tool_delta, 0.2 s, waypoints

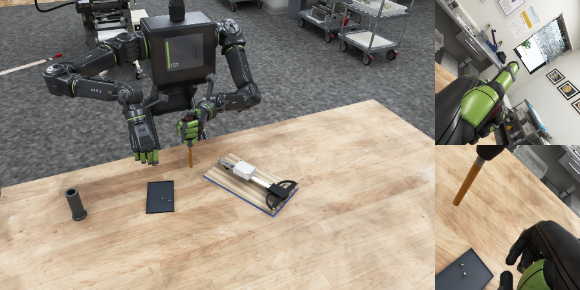R -207 735 843, 0 100 0, 44 0 -90, 1, tips 17 35 106, 18 59 108, 6 43 74, -10 41 65, -21 39 59. L -132 567 811, -89 -9 -45, -46 5 89, 0, tips 67 -95 79, 22 -46 82, 5 -39 76, -12 -38 75, -30 -53 79. Base. Camera 907, 0 62 79, 100 -1 0

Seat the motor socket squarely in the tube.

R502500500500500500501t500500500i500499500m500500500r500500500l500500500 L500500498500499500500t498499500i500500498m500499497r500499498l500500499 B500500500
